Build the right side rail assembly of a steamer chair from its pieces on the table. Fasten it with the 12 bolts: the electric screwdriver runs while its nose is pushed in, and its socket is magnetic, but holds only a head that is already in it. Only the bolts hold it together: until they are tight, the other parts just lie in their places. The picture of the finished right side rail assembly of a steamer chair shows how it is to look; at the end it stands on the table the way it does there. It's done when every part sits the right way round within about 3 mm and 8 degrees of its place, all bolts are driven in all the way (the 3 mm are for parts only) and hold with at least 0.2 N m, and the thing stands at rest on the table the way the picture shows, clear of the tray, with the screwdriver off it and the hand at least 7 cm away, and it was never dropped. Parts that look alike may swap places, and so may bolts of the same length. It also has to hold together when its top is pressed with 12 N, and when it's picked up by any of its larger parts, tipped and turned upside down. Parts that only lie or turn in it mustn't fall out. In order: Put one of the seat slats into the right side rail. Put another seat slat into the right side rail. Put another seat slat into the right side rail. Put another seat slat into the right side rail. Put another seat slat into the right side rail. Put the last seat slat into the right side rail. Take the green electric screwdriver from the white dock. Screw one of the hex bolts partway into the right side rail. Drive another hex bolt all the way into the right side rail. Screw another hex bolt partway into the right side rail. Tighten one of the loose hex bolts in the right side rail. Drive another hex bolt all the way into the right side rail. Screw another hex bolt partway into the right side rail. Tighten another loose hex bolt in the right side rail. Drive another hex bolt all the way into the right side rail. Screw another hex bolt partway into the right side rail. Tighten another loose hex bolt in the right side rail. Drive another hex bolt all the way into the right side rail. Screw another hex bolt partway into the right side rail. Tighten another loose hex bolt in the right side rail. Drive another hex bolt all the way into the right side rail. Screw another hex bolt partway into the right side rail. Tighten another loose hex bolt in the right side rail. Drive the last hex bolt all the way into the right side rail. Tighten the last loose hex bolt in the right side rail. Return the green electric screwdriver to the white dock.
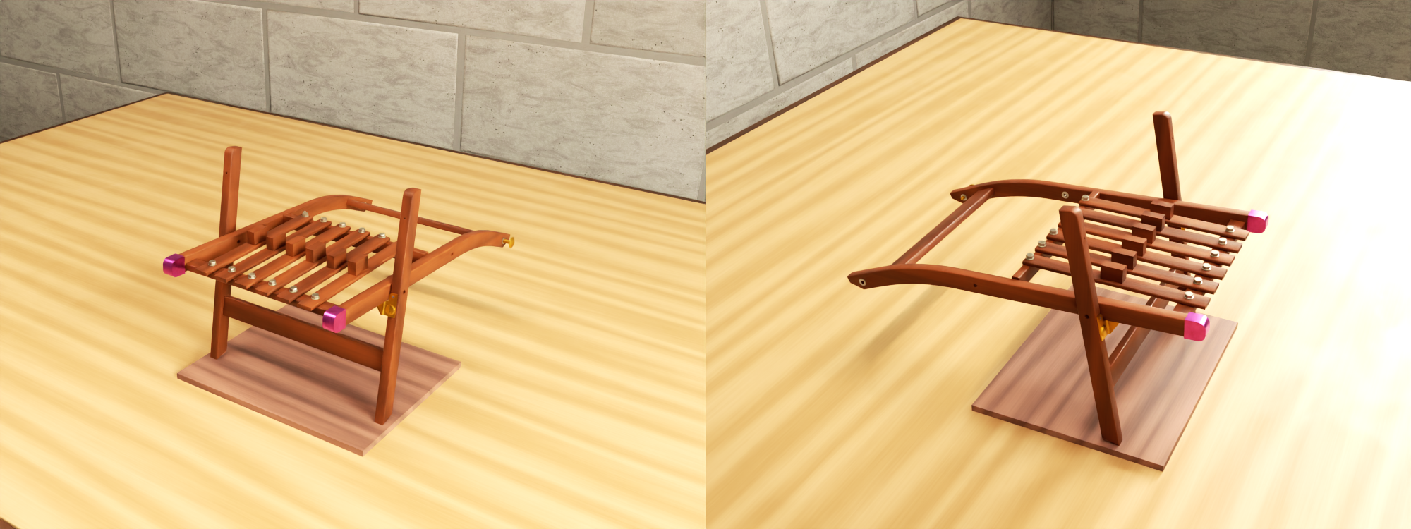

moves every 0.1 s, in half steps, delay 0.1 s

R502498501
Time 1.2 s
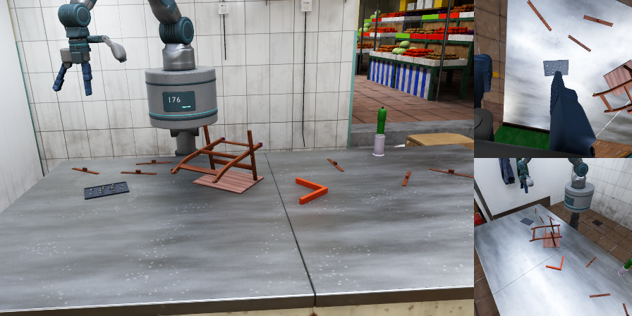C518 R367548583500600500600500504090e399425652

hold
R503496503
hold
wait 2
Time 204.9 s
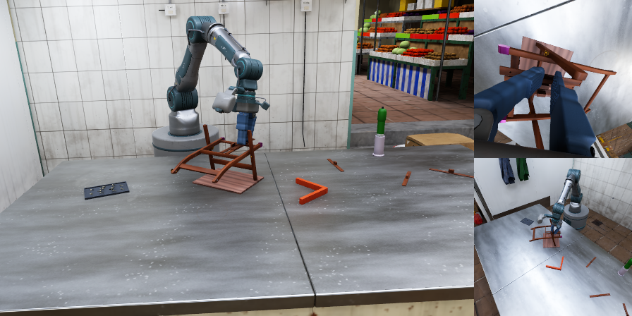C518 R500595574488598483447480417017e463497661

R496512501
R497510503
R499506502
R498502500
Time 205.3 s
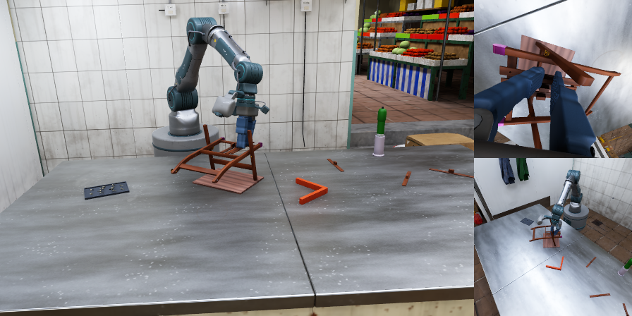C518 R500597573488598484447480417017e463498660

R498500500
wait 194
R499498502
R499502502
hold
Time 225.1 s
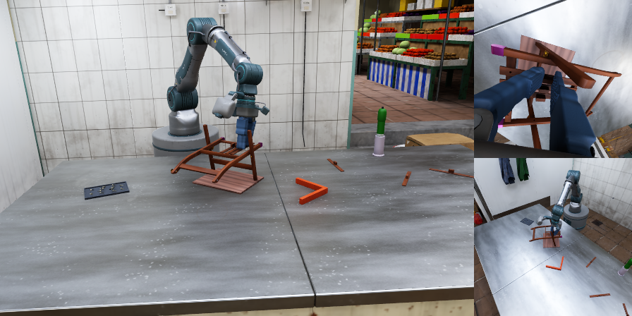C518 R500598573488598484447480417017e463498660

R499502502
hold
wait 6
R499500502500500500514
R499500502500500500506
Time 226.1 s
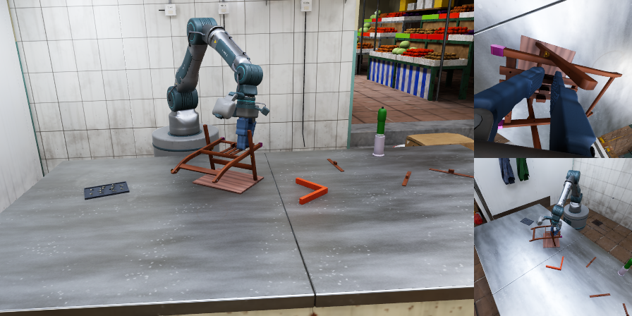C518 R500598573488598484447480417017e463498660

hold
hold
hold
hold
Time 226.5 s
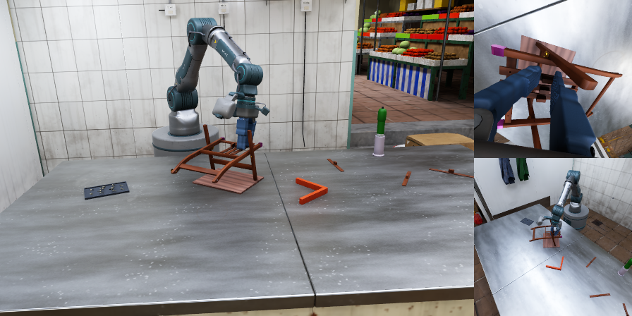C518 R500598573488598484448480417022e463498660

R497500503500502500504
R496496501
R496490501
R498488500
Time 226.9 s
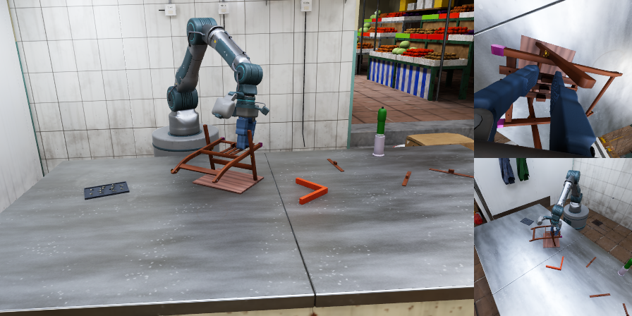C518 R500598573488598484447480418026e463498660

R498480500
R498476500
R496474501
R496476501
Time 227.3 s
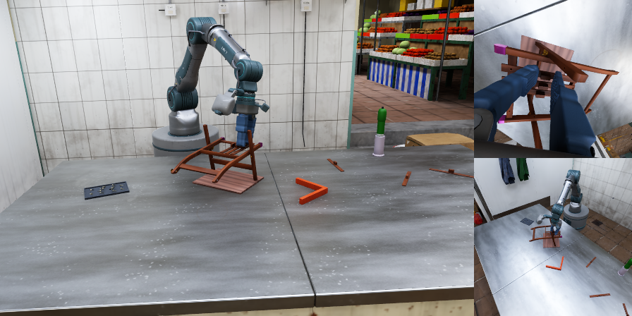C518 R500594573488598484447480418026e463497661

R498478500
hold
hold
hold
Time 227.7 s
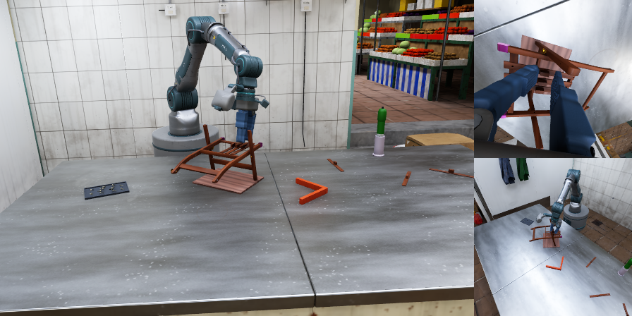C518 R500592573488598484447480418026e462497661

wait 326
R499494502
R499480502
R500460502
R505434505
R514416507
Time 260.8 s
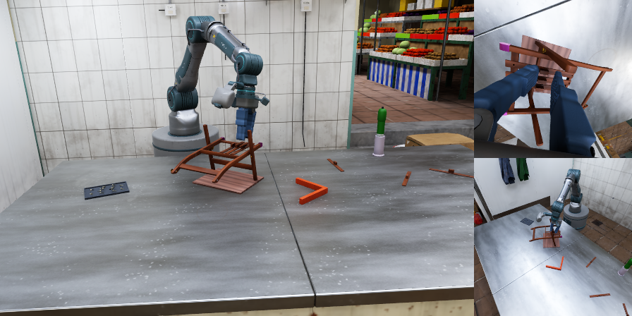C518 R500587573488598484447480418026e462495663

R527404512500496500500
R541404517500490500500
R557410524500486500500
R568422527500482500500
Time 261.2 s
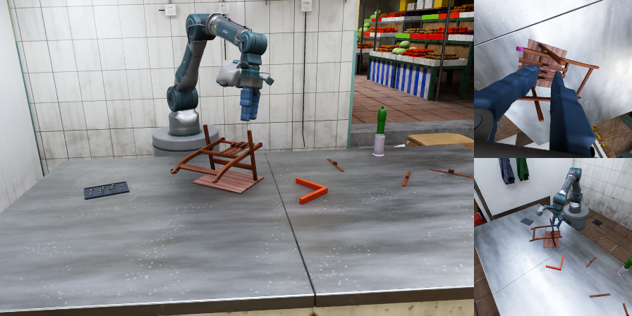C518 R507568575489598483451480415026e464494666

R582436532500480500500
R587446537500480500500
R594458540500480498500
R596470541500478498500
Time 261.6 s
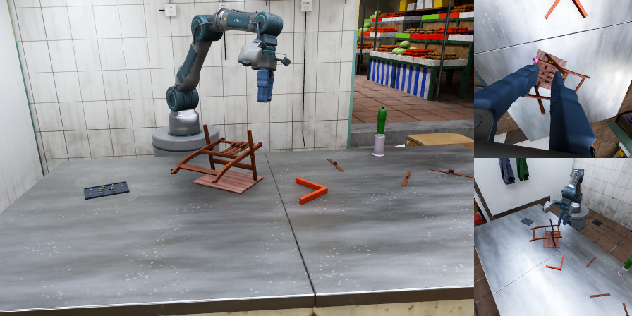C518 R524556582491598482462480410026e471496668

R598486543500478500500
R600496542500478500500
R600508540500480498500
R598518541500480498500
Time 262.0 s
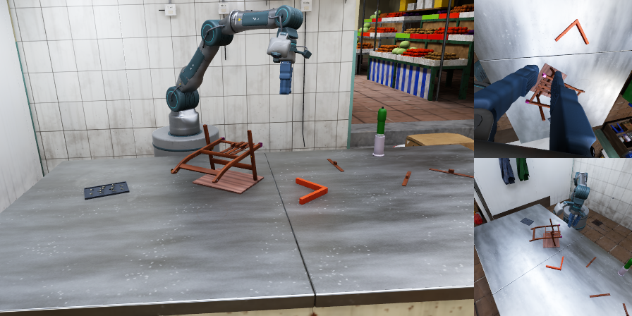C518 R542553589493598480475479405026e479501668

R595528539500480498500
R595538537500480498500
R589548537500480498500
R584556536500480498500
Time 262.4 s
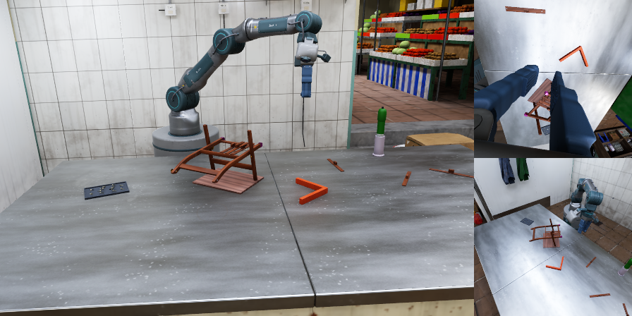C518 R565560597497598479490479403026e494513669

R580562533500482498500
R575570530500484498500
R568580527501484498500
R560586527500484498500
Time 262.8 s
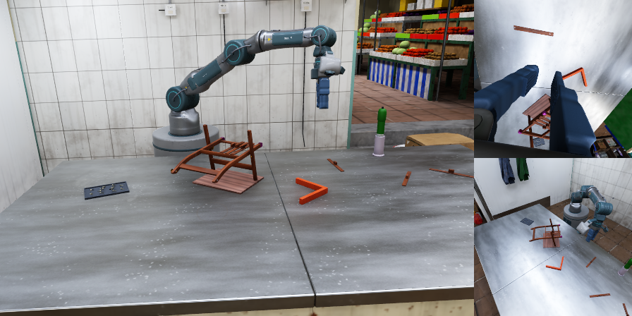C518 R581574603500598479502479402026e504525669

R553590525500484498500
R546592522500486498500
R537596518500490498500
R526600514
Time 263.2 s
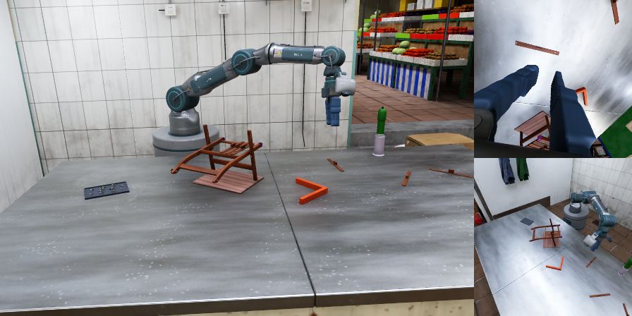C518 R592593607502598479512479403026e509534670

R517594510
R510586508
R505572505
R501560504
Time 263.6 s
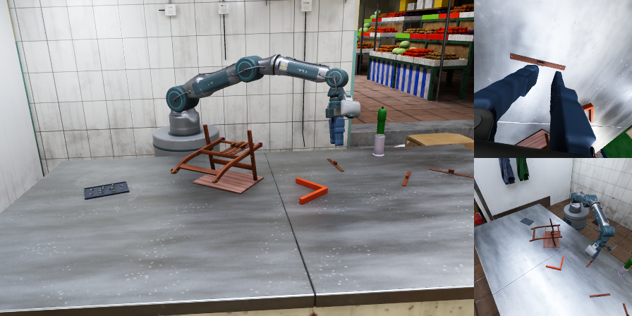C518 R596613609502598479513479403026e512539670

R497544503
R497532503
R497516503
hold
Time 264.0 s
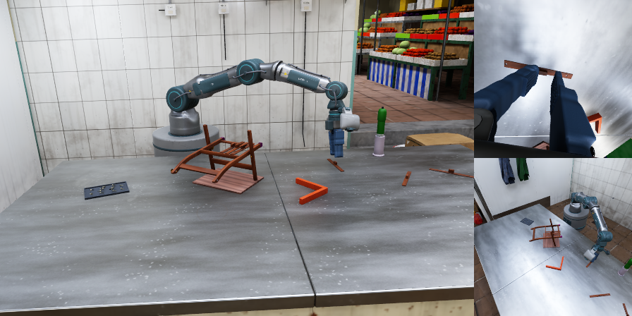C518 R596622609503598479513479403026e513541670

hold
hold
hold
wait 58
R496504501
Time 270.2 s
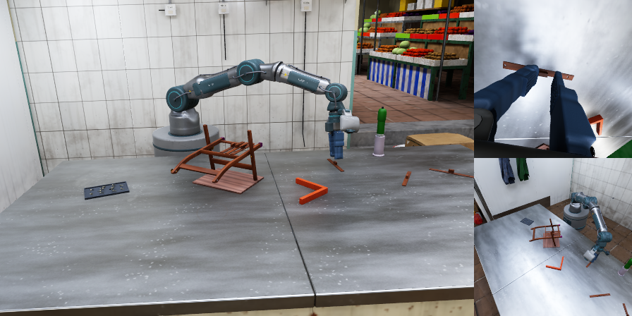C518 R596622609503598479513479403026e513541670

R494512501
R494520501
R495522503
R497520505
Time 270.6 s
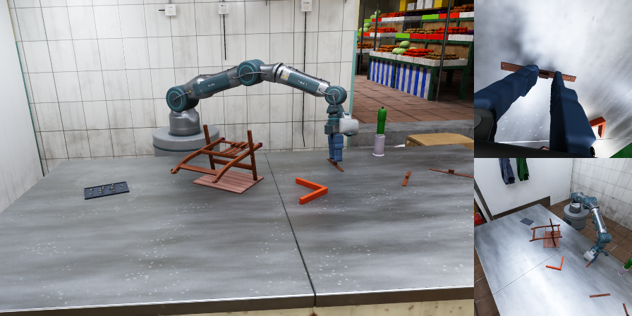C518 R595626609503598479513479403026e513541669

R497516505
R497512505
R497510503
hold
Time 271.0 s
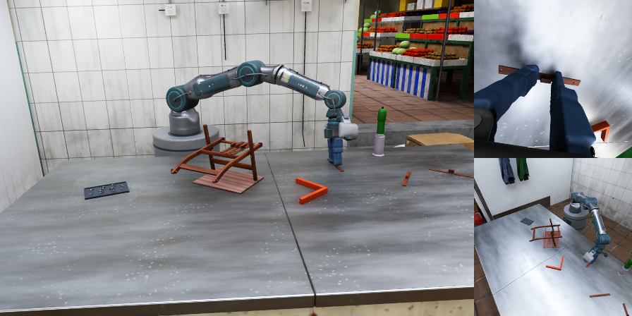C518 R595629610503598479513479403026e513542669

hold
hold
R496504501500500500486
hold
hold
